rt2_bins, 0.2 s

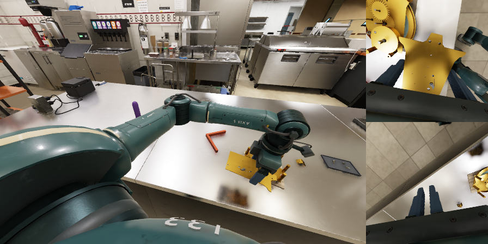R 439 -341 265, 0 0 -100, 0 100 0, 11. L 446 0 126, -1 5 -100, -98 -18 0, 90. Base. Head 38 38. Camera 98 53 527, 62 48 -62, 62 -79 0

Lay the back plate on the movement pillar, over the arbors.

0 128 128 128 128 128 128 229 128 128 128 128 128 128 70 139 104 128 128 128
